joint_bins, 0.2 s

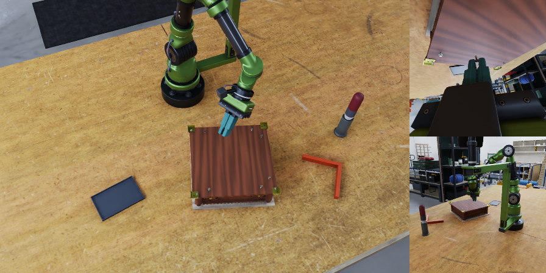R joints -16 6 8 129 -64 62 -72, 335 11 147, 28 -51 -81, 92 39 7, 6. Camera 943 -341 1097, -53 24 -81, 41 91 1

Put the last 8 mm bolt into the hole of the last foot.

101 138 144 130 88 153 151 0
